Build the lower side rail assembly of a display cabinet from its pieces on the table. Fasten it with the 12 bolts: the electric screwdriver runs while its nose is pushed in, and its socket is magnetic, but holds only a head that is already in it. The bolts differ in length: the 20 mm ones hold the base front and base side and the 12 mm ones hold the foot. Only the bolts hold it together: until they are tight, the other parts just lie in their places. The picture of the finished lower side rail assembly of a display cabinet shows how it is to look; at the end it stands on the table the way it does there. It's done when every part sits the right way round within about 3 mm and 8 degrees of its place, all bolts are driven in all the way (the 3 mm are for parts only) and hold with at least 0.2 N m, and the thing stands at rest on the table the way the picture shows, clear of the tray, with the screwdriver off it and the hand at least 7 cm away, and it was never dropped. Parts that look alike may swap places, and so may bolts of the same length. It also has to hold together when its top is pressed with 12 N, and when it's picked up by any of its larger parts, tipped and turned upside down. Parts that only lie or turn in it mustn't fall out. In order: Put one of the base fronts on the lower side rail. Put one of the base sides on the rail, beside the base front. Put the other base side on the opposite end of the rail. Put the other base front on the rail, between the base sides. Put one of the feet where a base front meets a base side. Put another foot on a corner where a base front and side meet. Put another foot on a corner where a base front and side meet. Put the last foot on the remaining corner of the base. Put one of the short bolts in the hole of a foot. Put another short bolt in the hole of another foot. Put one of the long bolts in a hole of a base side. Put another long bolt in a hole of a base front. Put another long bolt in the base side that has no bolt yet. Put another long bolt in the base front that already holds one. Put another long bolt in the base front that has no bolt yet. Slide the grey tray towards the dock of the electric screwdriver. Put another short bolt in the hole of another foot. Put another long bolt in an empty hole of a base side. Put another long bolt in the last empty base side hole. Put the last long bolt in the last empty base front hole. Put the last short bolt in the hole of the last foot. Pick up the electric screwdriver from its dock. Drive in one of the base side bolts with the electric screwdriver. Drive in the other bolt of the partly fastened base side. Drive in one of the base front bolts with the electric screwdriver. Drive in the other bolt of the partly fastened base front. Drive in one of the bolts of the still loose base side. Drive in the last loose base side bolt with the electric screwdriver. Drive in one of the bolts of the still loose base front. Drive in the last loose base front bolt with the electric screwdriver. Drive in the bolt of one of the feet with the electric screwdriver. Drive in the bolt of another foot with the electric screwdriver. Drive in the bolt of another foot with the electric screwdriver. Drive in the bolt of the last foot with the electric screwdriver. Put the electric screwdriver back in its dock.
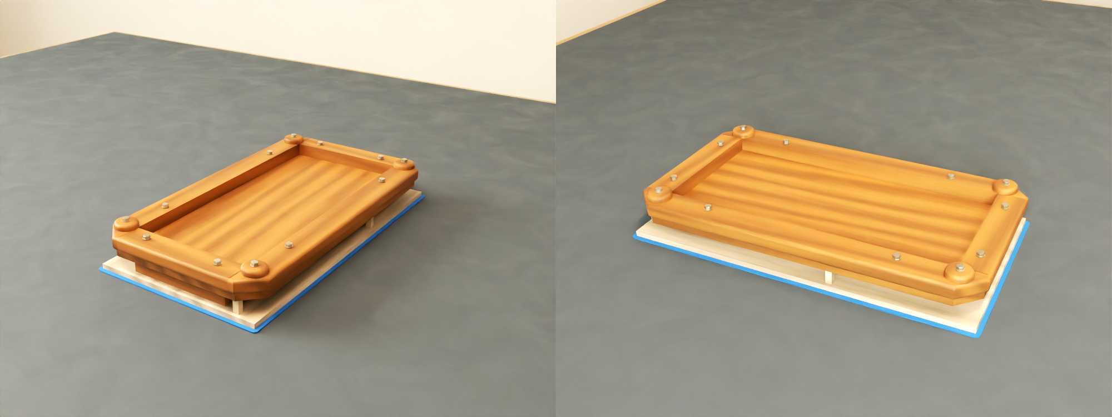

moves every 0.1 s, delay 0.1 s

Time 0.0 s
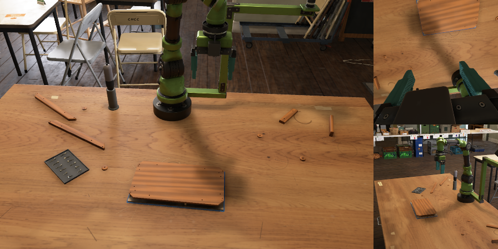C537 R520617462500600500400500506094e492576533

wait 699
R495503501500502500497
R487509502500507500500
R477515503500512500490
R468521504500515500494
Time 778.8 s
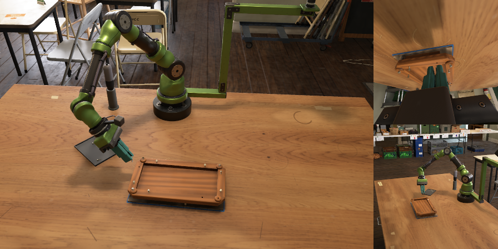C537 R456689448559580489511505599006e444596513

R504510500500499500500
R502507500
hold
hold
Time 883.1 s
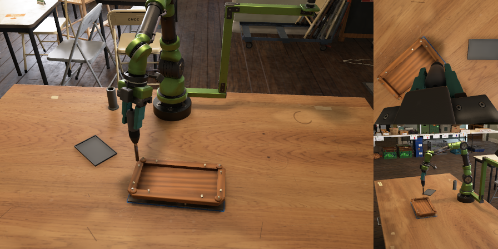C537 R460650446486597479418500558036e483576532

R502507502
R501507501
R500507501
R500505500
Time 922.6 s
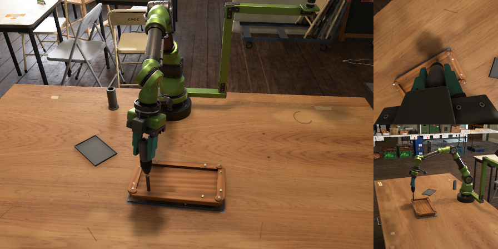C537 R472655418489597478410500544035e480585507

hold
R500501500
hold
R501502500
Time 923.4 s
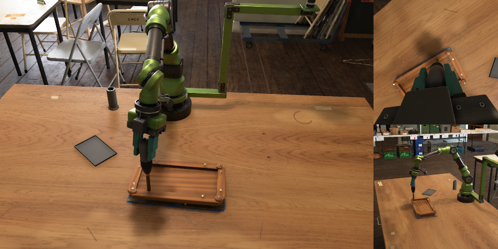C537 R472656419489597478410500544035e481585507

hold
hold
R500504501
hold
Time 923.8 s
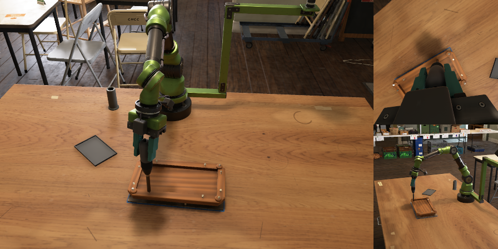C537 R472657418489597477410500544035e481585508

hold
hold
hold
R501504501
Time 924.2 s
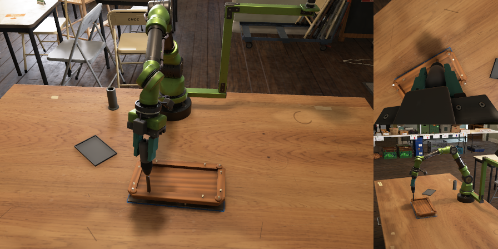C537 R472657419489597477410500544035e481585508

hold
hold
R500504501
hold
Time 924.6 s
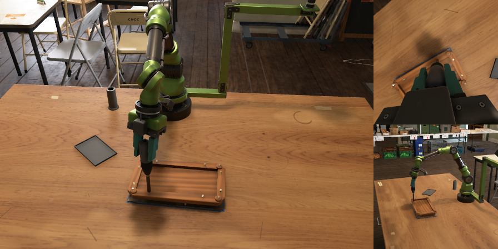C537 R472657419489597477410500544035e481585508

hold
R501504501
hold
R500504501
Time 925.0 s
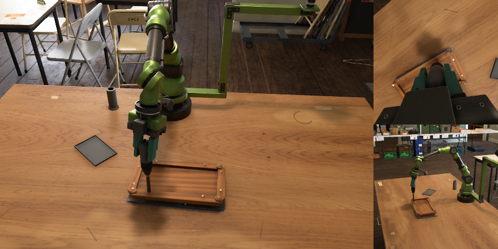C537 R472657418489597477410500544035e481585507

R500504501
hold
hold
R501504501
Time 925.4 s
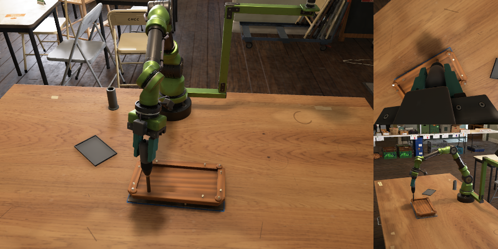C537 R472657418489597477410500544035e481585507

hold
R500504501
R500504501
hold
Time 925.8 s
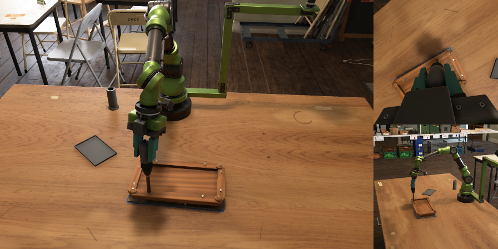C537 R472657418489597477410500544035e481585507

hold
R501504501
hold
hold
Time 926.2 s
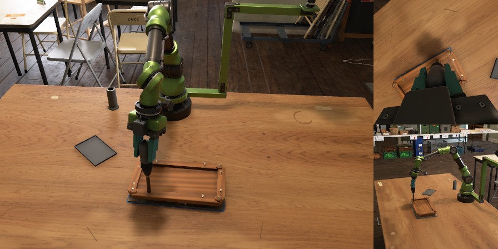C537 R472657418489597477410500544035e481585507

R500505501
hold
hold
hold
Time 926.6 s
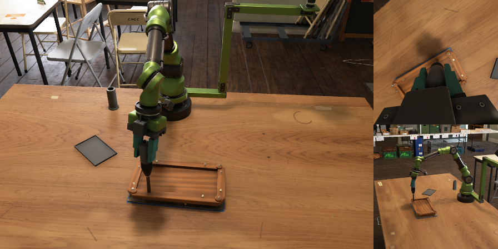C537 R472658418489597477410500544035e480585507

hold
hold
R501504501
hold
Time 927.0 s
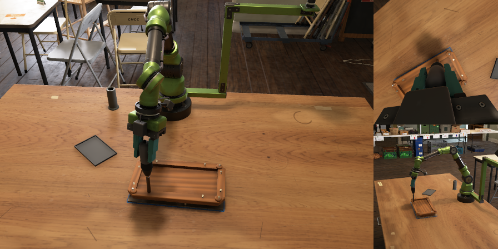C537 R472658418489597477410500544035e481585507

hold
hold
R500504501
hold
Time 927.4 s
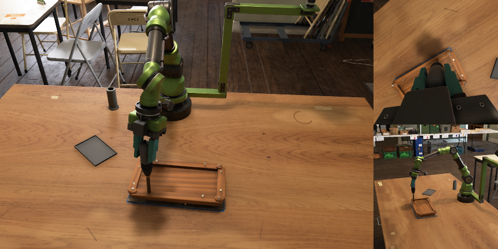C537 R472658418489597478410500544035e481585507

hold
R501504501
hold
hold
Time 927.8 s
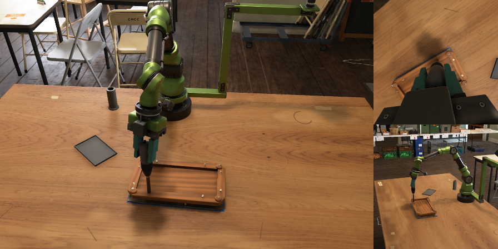C537 R472658419489597477410500544035e481585507

R500505501
hold
hold
hold
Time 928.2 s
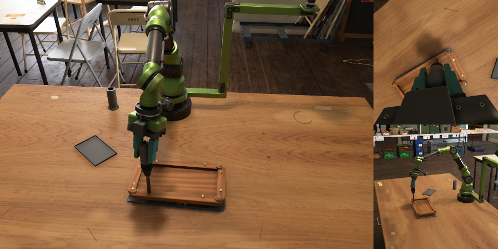C537 R472658418489597477410500544035e480585507

hold
hold
hold
hold
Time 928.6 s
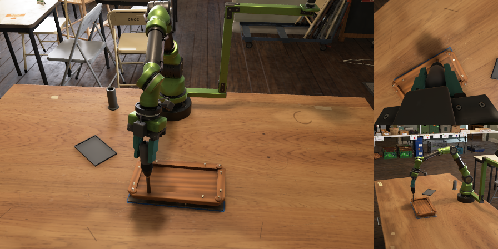C537 R472658418489597477410500544035e480585507

hold
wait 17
R500503501
R500500500
R500497500
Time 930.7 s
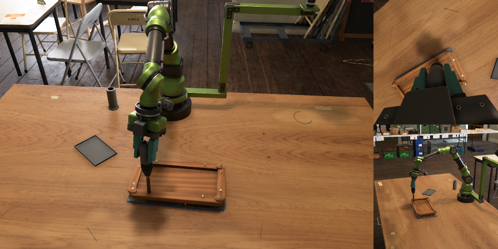C537 R472658418489597478410500544035e480585507

R500495500
R500491500
R503484499
R509483498500498500500
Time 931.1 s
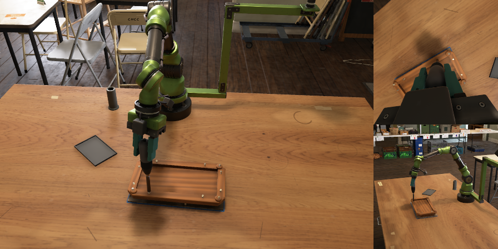C537 R472655418489597478410500545035e481585507

R522487497500495500500
R534492495500493500500
R543494493500491500500
R547496493500489500500
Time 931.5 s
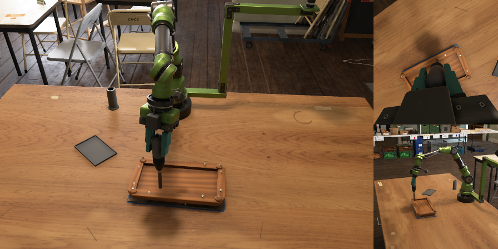C537 R484651417491597478407500537035e483585507

R548496493500489500500
R547496493500490499500
R541496494499491499500
R533498495499492500500
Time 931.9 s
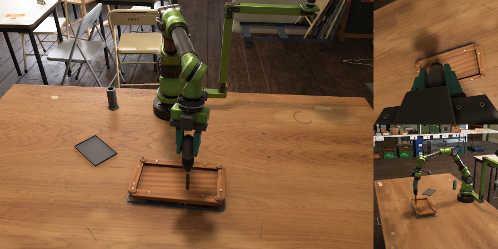C537 R505649414495597477402500521035e489587503

R522498497500495500500
R513499498500497500500
R506500499
R502501500
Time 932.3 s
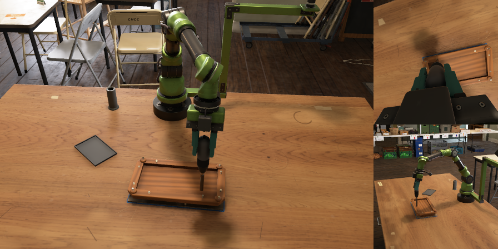C537 R514649413497597476401500514035e492589501

hold
hold
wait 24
R501502500
R502506501
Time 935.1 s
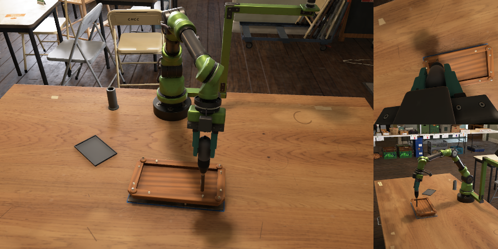C537 R514650413497597476401500514035e492589501

R502508501
R502508500
R501507501
R500505501
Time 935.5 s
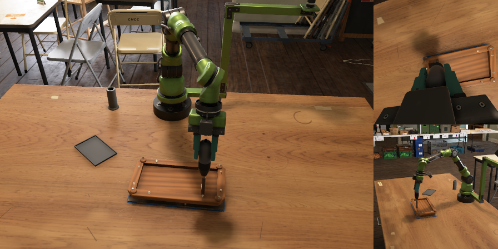C537 R515653413497597476401500514035e492589501

R500503500
R500502500
hold
hold
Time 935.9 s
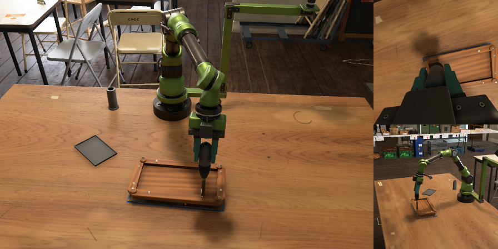C537 R515655414497597476401500514035e492589501

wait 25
R500500500
R500501500
hold
R500500500
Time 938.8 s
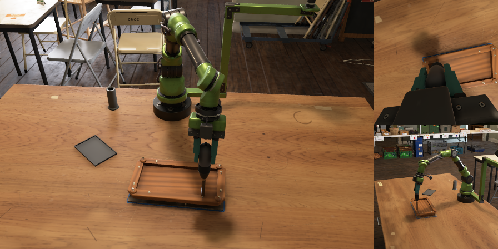C537 R515656414497597476401500514035e492589501

hold
R499500501
hold
R499499501
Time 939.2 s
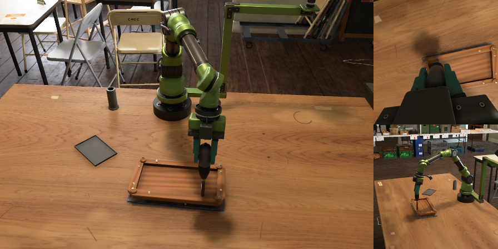C537 R514656414497597476401500514035e492589501

R500500501
R500501501
R500501501501500500500
R500503502
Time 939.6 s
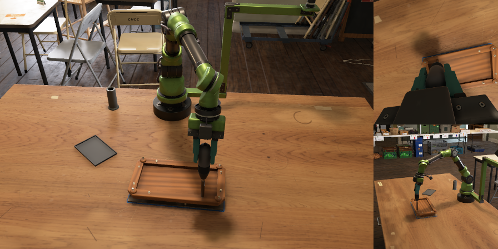C537 R514656414497597475401500514035e492589501

R500504502
R500505502
hold
hold
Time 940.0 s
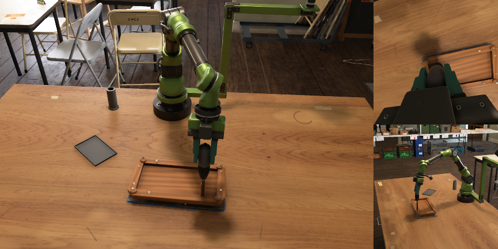C537 R514657414497597475401501514035e492589501

R500504501
hold
hold
R500505502
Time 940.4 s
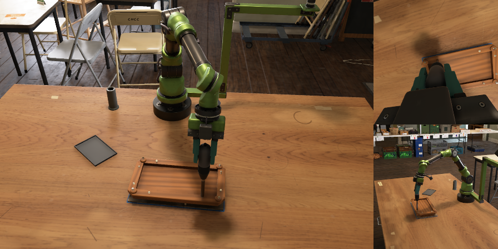C537 R514657414497597475401500514035e492589501

hold
hold
hold
hold
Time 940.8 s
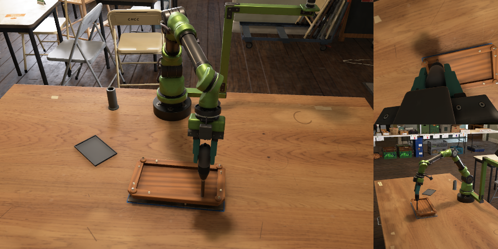C537 R514657414497597475401500514035e492589501

hold
R500505501
hold
hold
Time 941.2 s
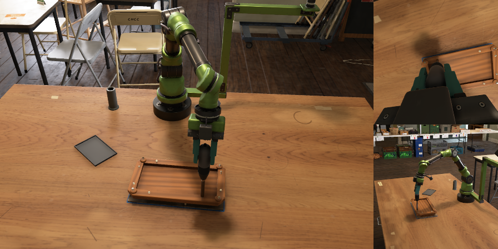C537 R514657414497597475401500514035e492589501

hold
hold
hold
R500505502
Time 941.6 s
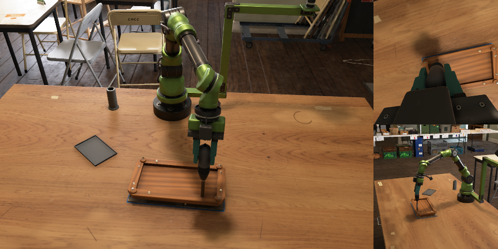C537 R514657414497597475401500514035e492589501

hold
hold
hold
hold
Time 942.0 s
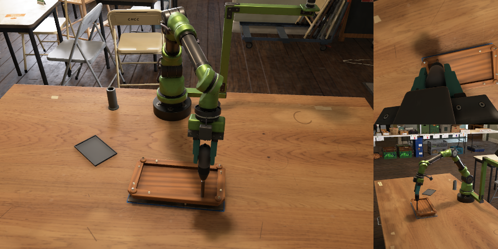C537 R514657414497597475401500514035e492589501

hold
R500505501
hold
hold
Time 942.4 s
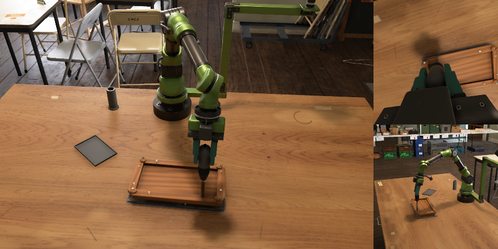C537 R514657414497597475401500514035e492589501

hold
hold
R500505502
hold
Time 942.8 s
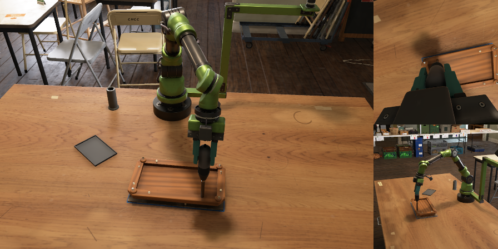C537 R514658414497597475401500514035e492589501

hold
hold
hold
hold
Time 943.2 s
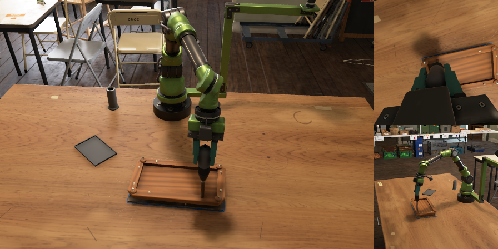C537 R514658414497597475401500514035e492589501

hold
R500505502
hold
hold
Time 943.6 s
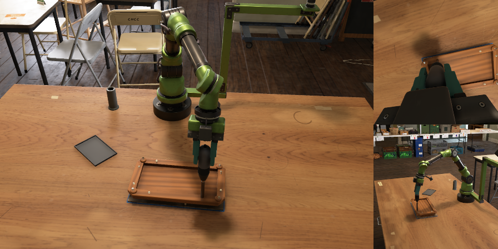C537 R514658414497597475401501514035e492589501

hold
R500505501
hold
hold
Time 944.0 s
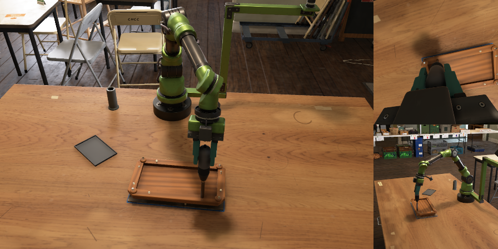C537 R514658414497597475401500514035e492589501

hold
R500505502
hold
hold
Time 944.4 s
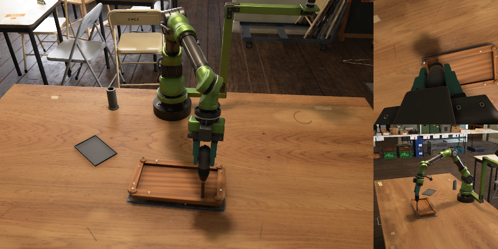C537 R514658414497597475401501514035e492589501

hold
hold
hold
hold
